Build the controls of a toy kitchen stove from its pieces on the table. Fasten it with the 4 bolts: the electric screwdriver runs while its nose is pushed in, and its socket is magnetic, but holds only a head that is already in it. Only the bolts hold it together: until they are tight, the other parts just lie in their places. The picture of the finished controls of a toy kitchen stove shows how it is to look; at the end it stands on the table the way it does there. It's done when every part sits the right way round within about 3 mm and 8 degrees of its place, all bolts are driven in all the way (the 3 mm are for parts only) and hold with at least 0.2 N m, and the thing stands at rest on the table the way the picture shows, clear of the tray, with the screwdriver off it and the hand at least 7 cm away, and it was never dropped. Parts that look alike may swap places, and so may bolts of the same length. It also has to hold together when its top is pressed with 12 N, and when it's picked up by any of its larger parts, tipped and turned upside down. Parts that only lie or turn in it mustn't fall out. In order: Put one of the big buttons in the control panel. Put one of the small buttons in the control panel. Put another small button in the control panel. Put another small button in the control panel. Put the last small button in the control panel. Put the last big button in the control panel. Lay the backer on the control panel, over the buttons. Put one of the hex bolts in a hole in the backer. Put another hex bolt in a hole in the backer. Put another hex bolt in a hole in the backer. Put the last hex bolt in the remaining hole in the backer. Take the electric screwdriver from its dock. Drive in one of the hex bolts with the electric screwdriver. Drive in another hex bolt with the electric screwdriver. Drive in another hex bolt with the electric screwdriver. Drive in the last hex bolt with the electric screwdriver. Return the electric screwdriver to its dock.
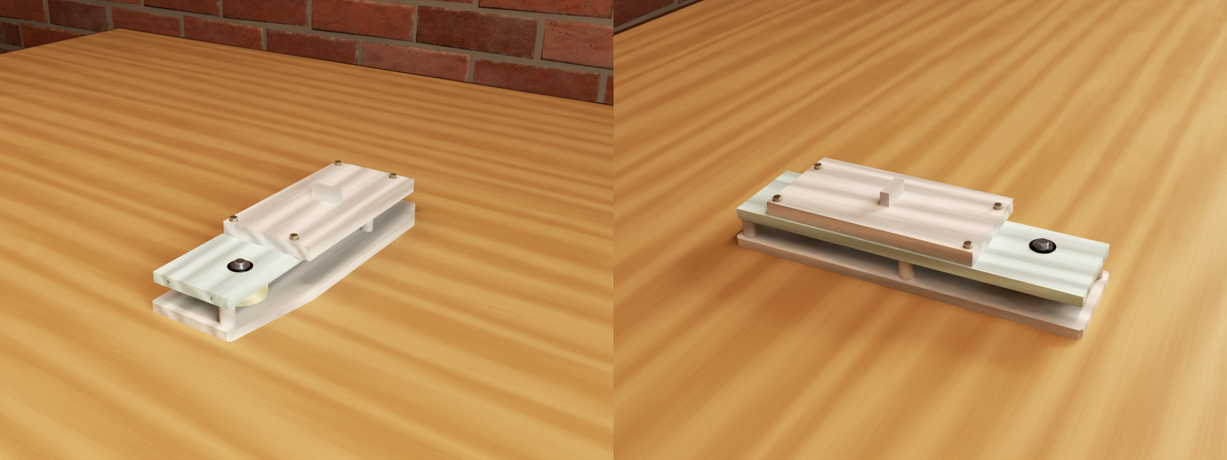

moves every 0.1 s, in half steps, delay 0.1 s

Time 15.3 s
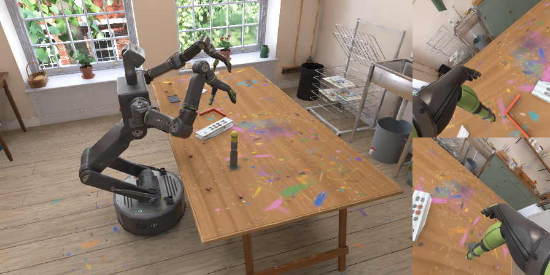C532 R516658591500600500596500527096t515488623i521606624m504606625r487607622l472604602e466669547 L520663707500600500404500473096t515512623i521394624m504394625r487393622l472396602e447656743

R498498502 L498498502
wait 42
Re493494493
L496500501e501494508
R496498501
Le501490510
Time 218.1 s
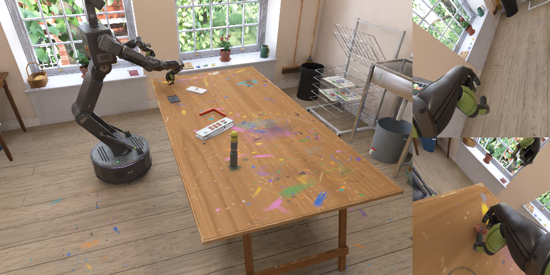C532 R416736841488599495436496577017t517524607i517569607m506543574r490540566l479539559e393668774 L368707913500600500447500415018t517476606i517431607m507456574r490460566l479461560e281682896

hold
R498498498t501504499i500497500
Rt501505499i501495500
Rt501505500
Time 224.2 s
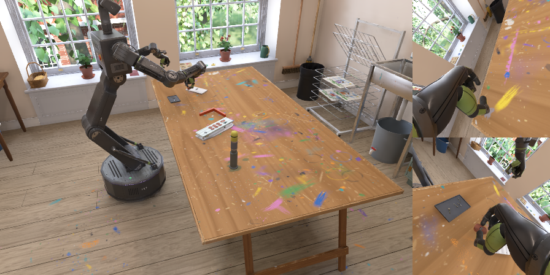C532 R464716766490600497435496576007t518531607i518560608m507545562r489543556l478542551e440668694 L409707857500600500447500415018t517476606i517431607m507456574r490460566l479461560e322682840

B507432499
B507434499
B507437499
B507440500
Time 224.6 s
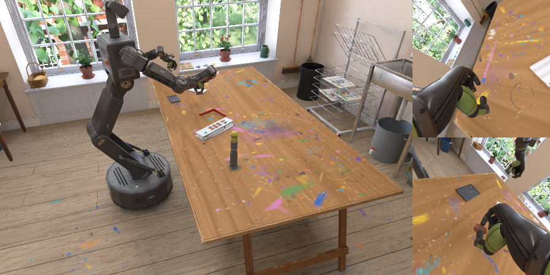C532 R481716742490600497435496576007t518531607i518560608m507545562r489543556l478542551e457668670 L427707833500600500447500415018t517476606i517431607m507456574r490460566l479461560e340682816

B506443500
B505447500
B505453500
B505459500
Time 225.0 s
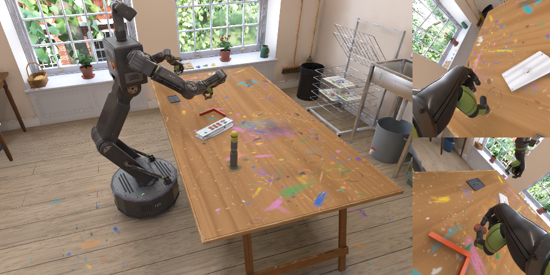C532 R496716722490599497435496576007t518531607i518560608m507545562r489543556l478542551e472668650 L442707813500600500447500415018t517476606i517431607m507456574r490460566l479461560e355682796

B504464500
B503470500
B502477500
B502485500
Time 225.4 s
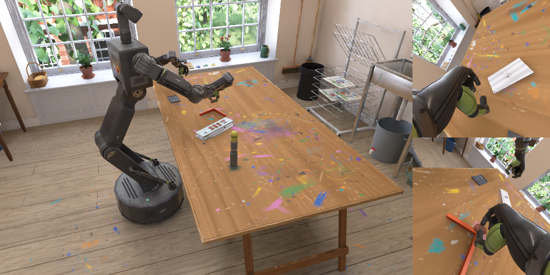C532 R506716709490599498435496576007t518531607i518560608m507545562r489543556l478542551e482668637 L452707800500600500447500415018t517476606i517431607m507456574r490460566l479461560e364682783

B501492500
R496496501498500498500
hold
hold
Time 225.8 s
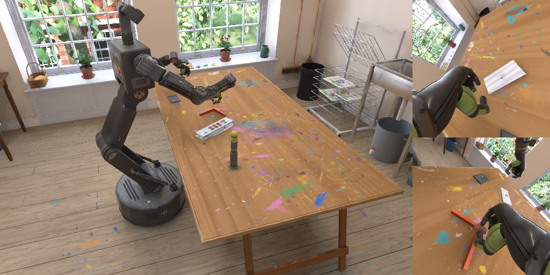C532 R508716705491600497435496576007t518531607i518560608m507545562r489543556l478542551e484668634 L454707797500600500447500415018t517476606i517431607m507456574r490460566l479461560e367682780

hold
R500500498
hold
hold
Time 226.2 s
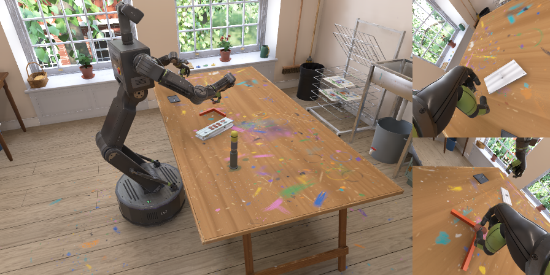C532 R508716705491600497435497576007t518531607i518560608m507545562r489543556l478542551e484668634 L454707797500600500447500415018t517476606i517431607m507456574r490460566l479461560e367682780

hold
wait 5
R499498496
R505496480
R511496461502498498500
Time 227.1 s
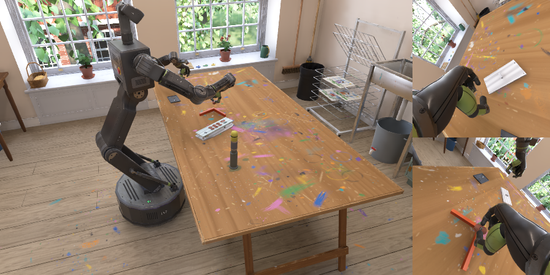C532 R508716705491600497435497576007t518531607i518560608m507545562r489543556l478542551e484668634 L454707797500600500447500415018t517476606i517431607m507456574r490460566l479461560e367682780

R518496438
R525496421503498496500
R528496409503498496500
R531496403502498498500
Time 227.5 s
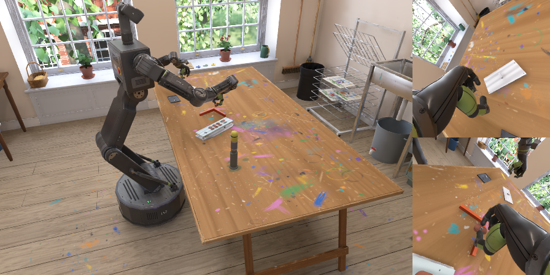C532 R512715694493600498434497575007t518531607i518560608m507545562r489543556l478542551e484668625 L454707797500600500447500415018t517476606i517431607m507456574r490460566l479461560e367682780

R531498403504498499500t499511494
R531504405503498496500
R528514411503498496500
R525524421502498498500
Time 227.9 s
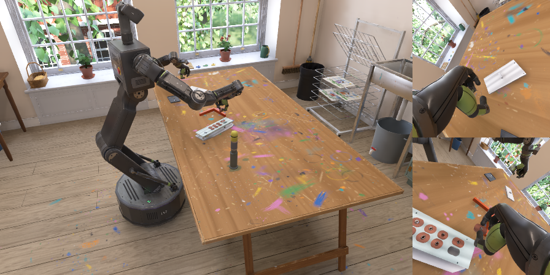C532 R519716673495600501433496574007t518531607i518561608m507545562r489543556l478542551e483666612 L454707797500600500447500415018t517476606i517431607m507456574r490460566l479461560e367682780

R515532444t500511494
R508536469500498498500
R504530486
R501522496
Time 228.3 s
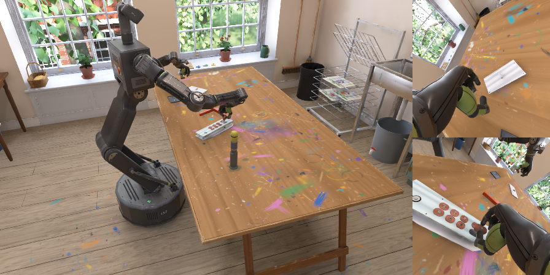C532 R524723660496600502432496573007t517531607i518561608m507545562r489543556l478542551e482666608 L454707797500600500447500415018t517476606i517431607m507456574r490460566l479461560e367682780

R498512500
hold
hold
hold
